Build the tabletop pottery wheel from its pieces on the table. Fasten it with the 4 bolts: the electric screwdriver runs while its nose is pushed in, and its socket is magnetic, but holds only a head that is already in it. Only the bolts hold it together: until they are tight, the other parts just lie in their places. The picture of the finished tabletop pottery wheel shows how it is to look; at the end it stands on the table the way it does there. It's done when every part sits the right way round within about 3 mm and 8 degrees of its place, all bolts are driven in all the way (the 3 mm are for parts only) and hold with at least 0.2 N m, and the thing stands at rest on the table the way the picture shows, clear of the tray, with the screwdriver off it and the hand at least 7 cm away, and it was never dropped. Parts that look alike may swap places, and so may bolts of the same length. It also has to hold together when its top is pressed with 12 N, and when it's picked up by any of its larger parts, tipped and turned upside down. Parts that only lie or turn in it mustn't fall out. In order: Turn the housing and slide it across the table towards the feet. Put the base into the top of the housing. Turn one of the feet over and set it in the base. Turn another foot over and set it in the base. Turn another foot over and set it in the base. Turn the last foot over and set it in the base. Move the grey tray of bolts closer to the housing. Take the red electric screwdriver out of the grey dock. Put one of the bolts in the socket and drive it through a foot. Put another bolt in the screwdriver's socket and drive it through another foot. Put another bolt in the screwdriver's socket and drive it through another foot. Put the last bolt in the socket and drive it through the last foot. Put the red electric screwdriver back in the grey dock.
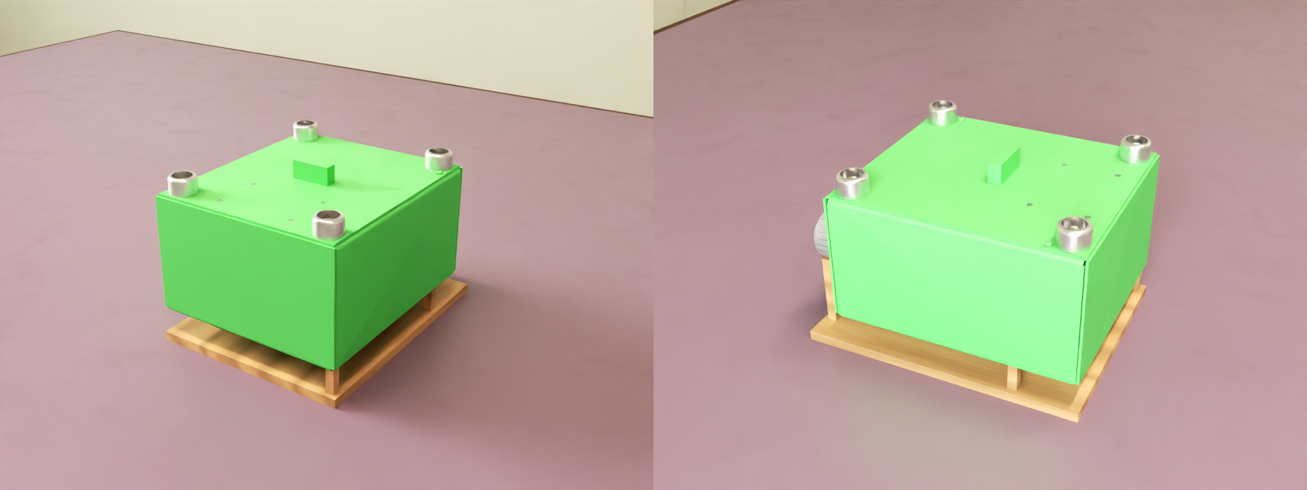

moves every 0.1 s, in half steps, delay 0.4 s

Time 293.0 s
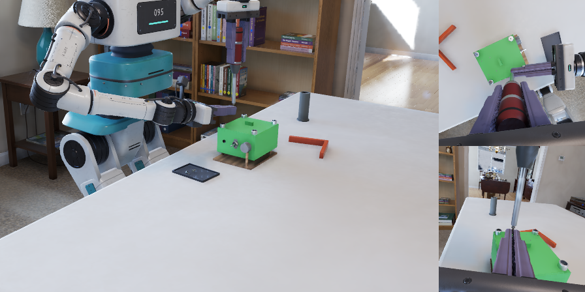C519 R511609661573517567567503426002e394581591 L514575659500600503426502433034e523511734

hold
L501502499
hold
L500502500
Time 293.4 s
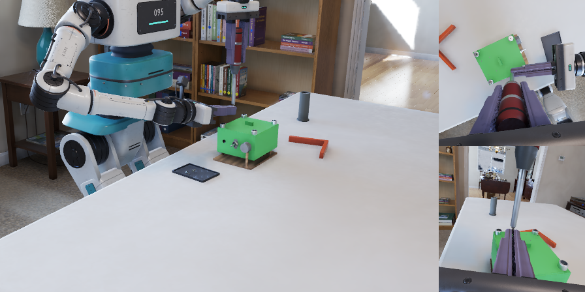C519 R510609661573517567567503426002e394581591 L514575659500600503426502433034e523511734

R499496501 L500504500
hold
L500504500
hold
L500506500
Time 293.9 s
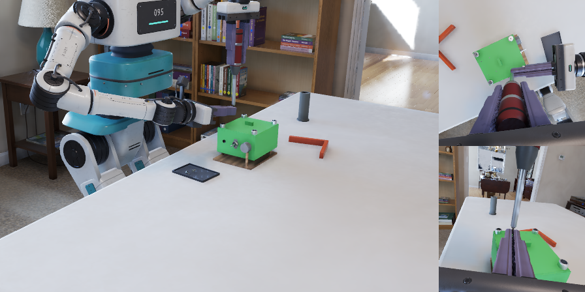C519 R510610661573518567567503426002e394581590 L514576659500600503426502433034e523511734

L500508500
hold
L500506500
L500506500
L499508499
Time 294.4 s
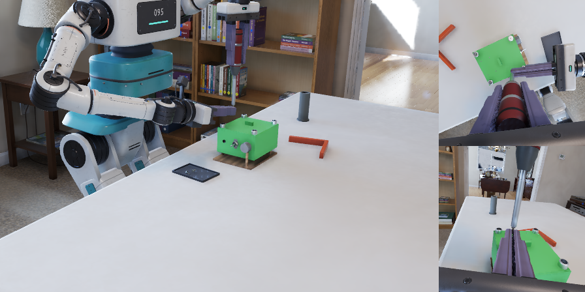C519 R510610661573518567567503426002e394581590 L514576659500600503426502433034e523511734

hold
L499508499
hold
hold
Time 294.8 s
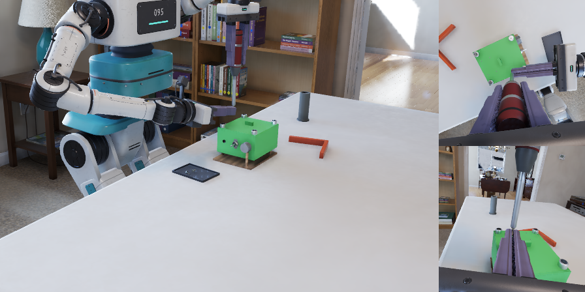C519 R510610661573518567567503426002e394581590 L514576659501600503426503433034e523511733

L500506500
hold
hold
L499504499
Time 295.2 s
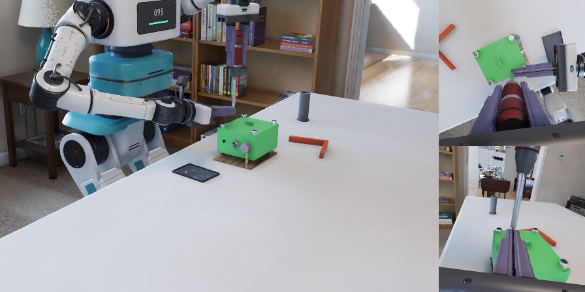C519 R510610661573518567567503426001e394581590 L514577659501600503426503433034e524512733

L500500497
L500498497
L501500499
hold
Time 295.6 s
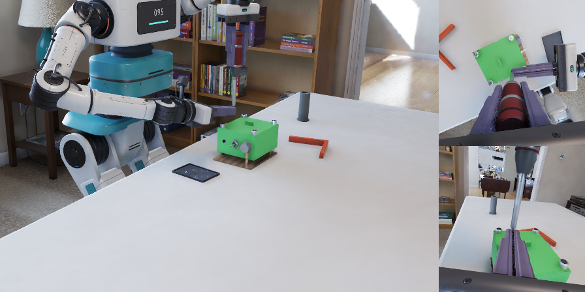C519 R510610661572518567567503426001e395581590 L514577659500600503426503433034e524512734

hold
hold
hold
hold
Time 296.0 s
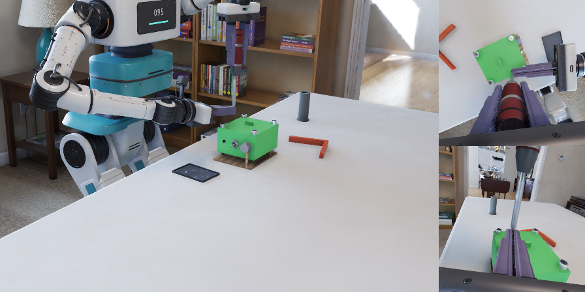C519 R510609661573518567567503426001e395581590 L515576659500600504426502433034e523512733

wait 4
L500498497
L499496499
L501490501
L504486504
L510484507
L511486509
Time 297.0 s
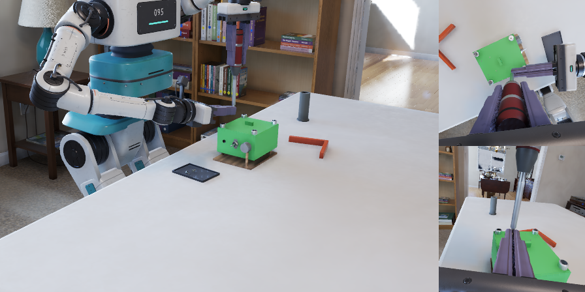C519 R510609661573517567567503426001e394581590 L515576659500600504426503433034e523511733

L508490506
hold
R500502500 L501498501
hold
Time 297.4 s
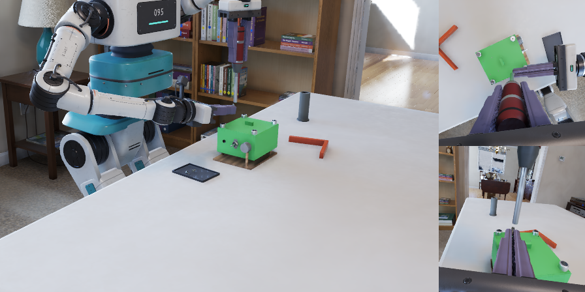C519 R510609661572517567567503426002e394581591 L516573661500600503426502433034e524511735

hold
hold
hold
hold
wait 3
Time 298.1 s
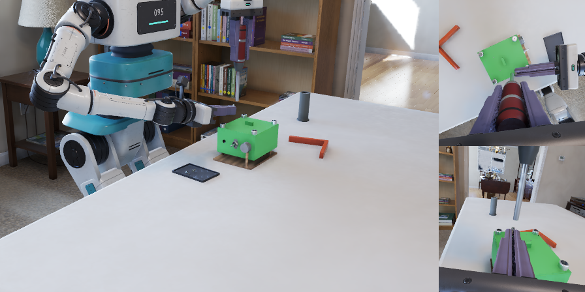C519 R510609661573517567567503426002e394581591 L517573661500600503426502433034e524511736

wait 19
L497498500
L493498498
L490500496
L492502494
L493504496
L494502497
L494502497
hold
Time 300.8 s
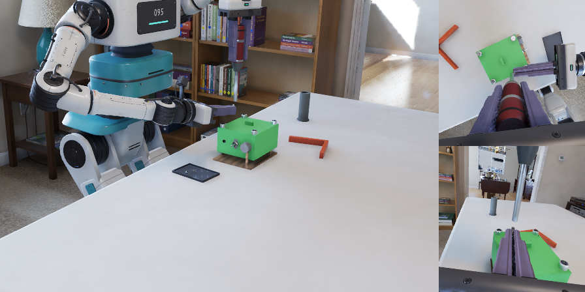C519 R510609661573517567567503426002e394581591 L515573660500600503426502433034e524511735

L499502499
L500502500
L500502500
L500502500
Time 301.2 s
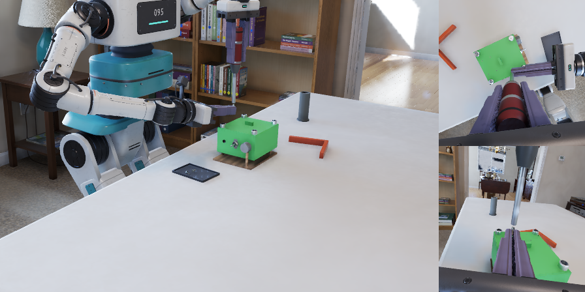C519 R510609661573517567567503426002e394581591 L514574660500600503426502433034e523511734

L500502503
hold
L500500500
L501502499
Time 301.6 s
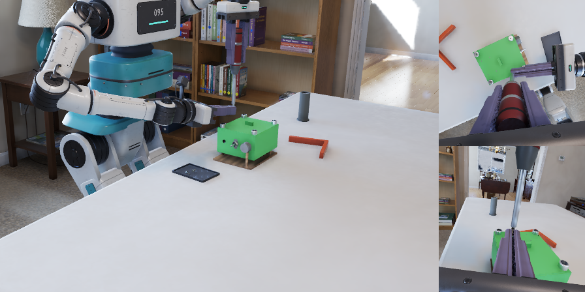C519 R510609661573517567567503426002e394581591 L514575659500600503426502433034e524511734

L500502500e497494500
R500498500
L500502500
hold
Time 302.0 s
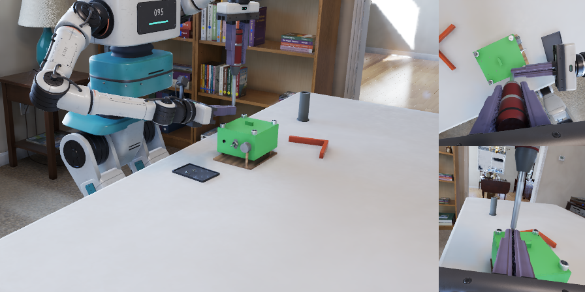C519 R510609661573517567567503426002e394581591 L514576660500600503426502433034e524512734

L499504499
L499504499
L500504500
L501506501
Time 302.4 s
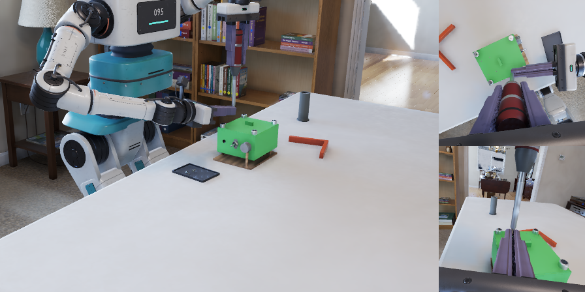C519 R510610661573517567567503426002e394581591 L514576660500600503426502433034e524511734

hold
L499506501
L499508501
L500508500
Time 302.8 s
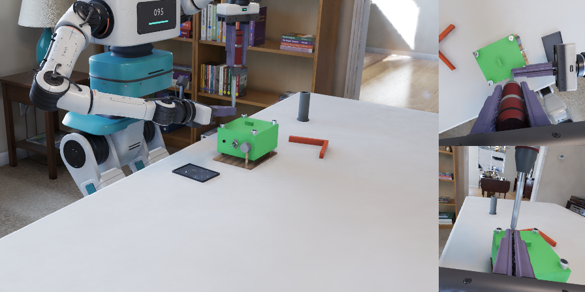C519 R510610661572518567567503426002e394581590 L514577659500600503426502433034e524511734

hold
L499508499
hold
hold
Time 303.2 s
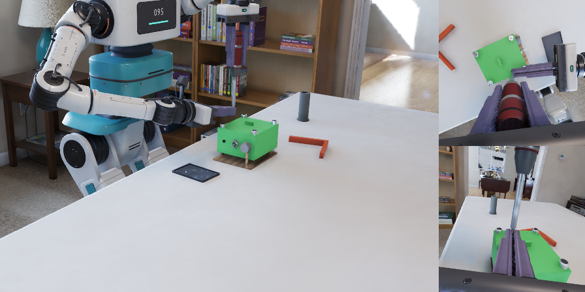C519 R510610661572518567567503426002e395581590 L514577660500600503426502433034e524511734

hold
L500504500
L499500501
L499498501
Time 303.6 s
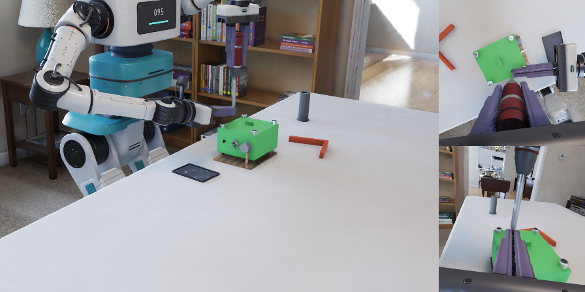C519 R510610661572518567567503426002e395581590 L514577659501600503426503433034e524511734

L499498501
hold
hold
hold
hold
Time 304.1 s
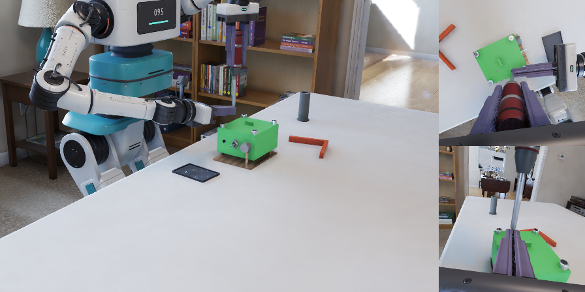C519 R510610661572518567567503426002e395580590 L514576660501600503426503433034e524511734

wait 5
L500504500
L500508500
L501510501
L501510501
hold
L499508501
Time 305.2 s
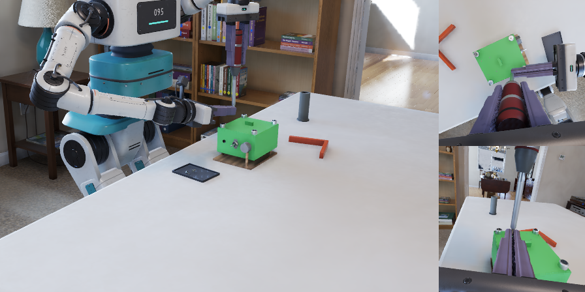C519 R510610661572518567567503426002e395581590 L514576660501600503426502433034e524511734

L496508501
L496508498
hold
L499506499500500500500
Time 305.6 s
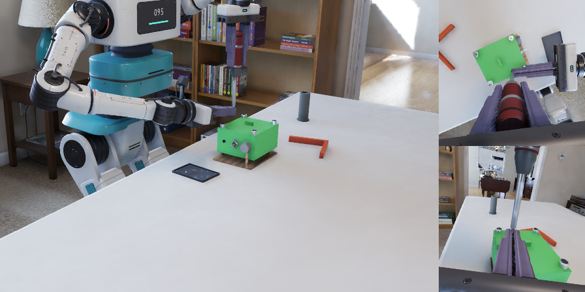C519 R510610661572518567567503426002e395581590 L515577660500600503426502433034e524511734

L500506500
L503506500
L503506503
hold
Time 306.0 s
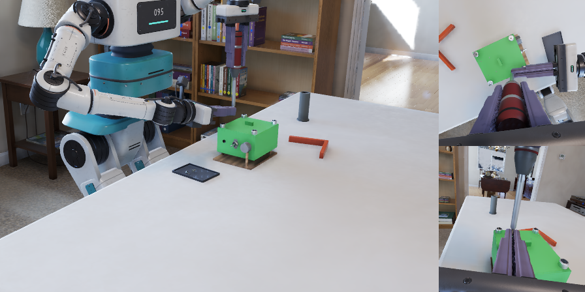C519 R510610661572518567567503426002e395581590 L514577659501600503426503433034e524511734

hold
L499508501
L497506500
L497500500
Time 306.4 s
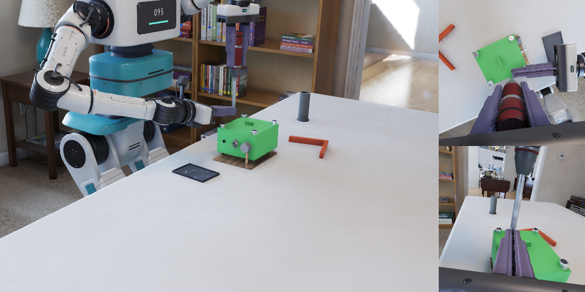C519 R510610661572518567567503426002e395580590 L515577660500600503426502433034e524511734

L500498500
L500500500
L500500500
hold
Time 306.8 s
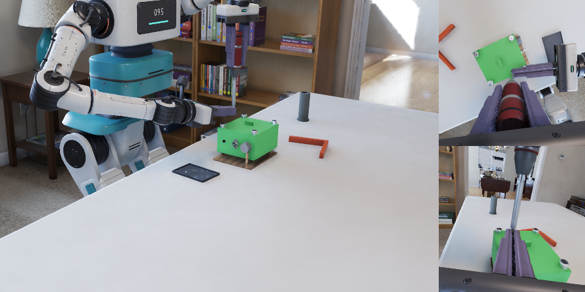C519 R510610661572518567567503426002e395581590 L514577660501600503426503433034e524511734

hold
hold
hold
hold
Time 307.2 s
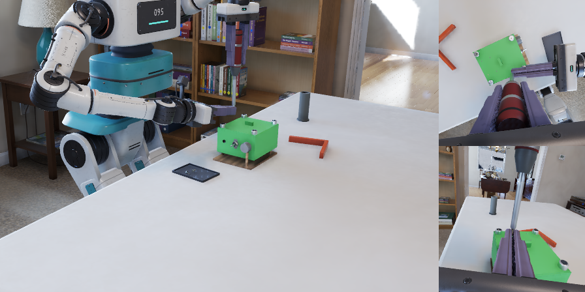C519 R510609661572517567567503426002e395581590 L514576660501600503426503433034e524511734

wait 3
L500500500
L500498500
L501492501
L504488502
L507486504
L508486506
L508488506
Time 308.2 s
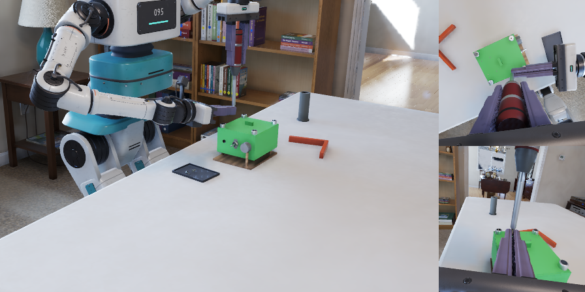C519 R510609661572517567567503426002e395581590 L514576660501600503426503433034e524511734

L506492506
L503496503
hold
hold
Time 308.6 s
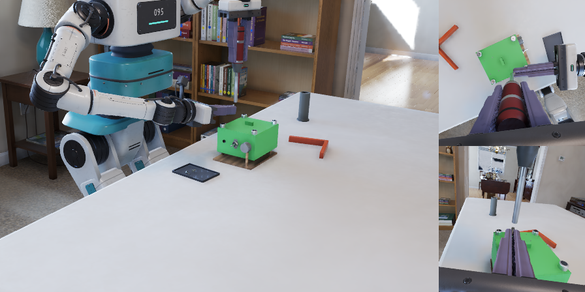C519 R510609661573517567567503426002e394581591 L516573661501600503426502433034e524510735

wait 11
R499496499497500500500
R497492494493500501500
R493490484484496504500
R487492471473494506500
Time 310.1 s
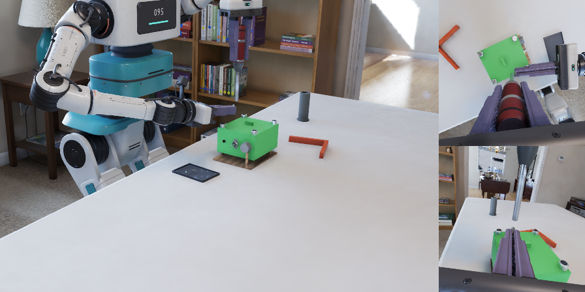C519 R510609661573517567567503426002e394581591 L517573661501600503426502433034e524510736

R477498461460490508500
R471504453450488512500e498404477
R470512443444484514500
R470518434443482516500
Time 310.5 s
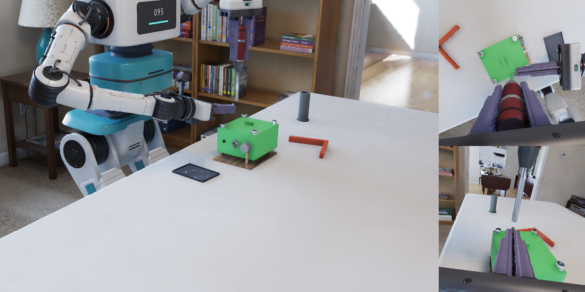C519 R510608659572522566568499427002e395576588 L517573661501600503426503433034e524510736

R473524434442478517500
R475532439442474520500
R473544443443472521500
R472552450447470523500
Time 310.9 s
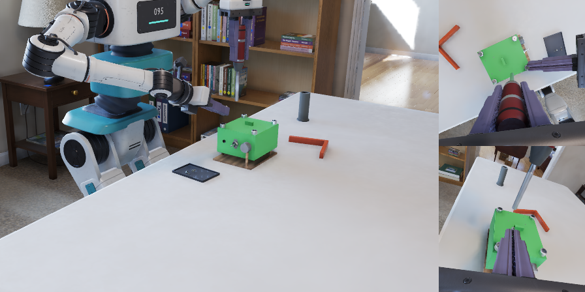C519 R503609648561554558577477440002e395553583 L516573661501600503426503433034e524510736

R473558454450466526500
R476562457451464527500
R476562460454464527500
R475558463460464527500
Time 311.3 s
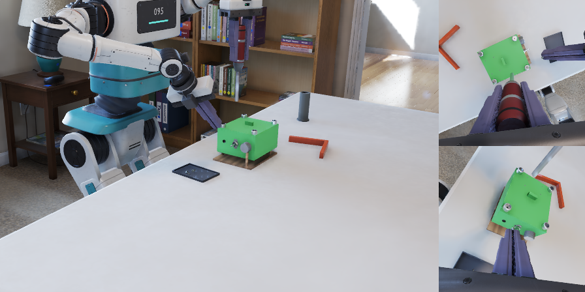C519 R497617634542583538590469468002e402546583 L517573661501600503426503433034e524510736

R478552466467470526500e570492519
R484546474475478521500
R489538483486484514500
R495534491493492507500
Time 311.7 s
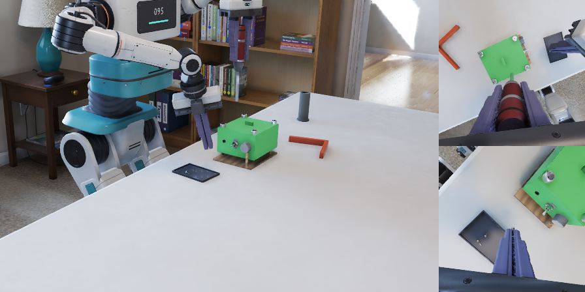C519 R491631624516598514599484504002e418544585 L517573661501600503426503433034e524510736

R499528496497498503500
R500520500
R500512500
R500506500
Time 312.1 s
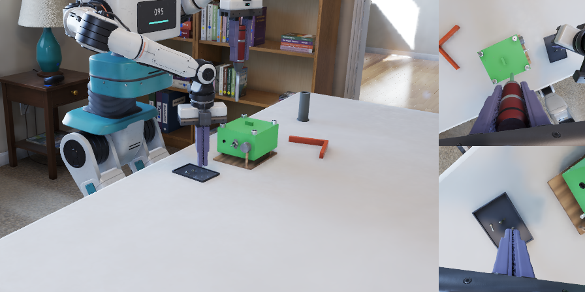C519 R488640619500600499598500521002e428545588 L517573661501600503426503433034e524510736

hold
hold
hold
hold
